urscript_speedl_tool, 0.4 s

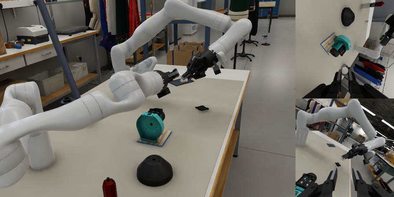R 59 302 886, 41 21 89, 83 -49 -27, 36. L 151 356 1051, -79 56 -24, -42 -79 -44, 14. Camera 605, -2 39 92, 100 6 0

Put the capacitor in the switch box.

speedl(in_tool([0.001, 0.000, 0.000, 0.00, 0.00, 0.00]), a=5) # right
rq_move(147) # right
speedl(in_tool([0.082, 0.126, 0.027, -0.55, 0.20, 1.09]), a=5) # left
rq_move(255) # left
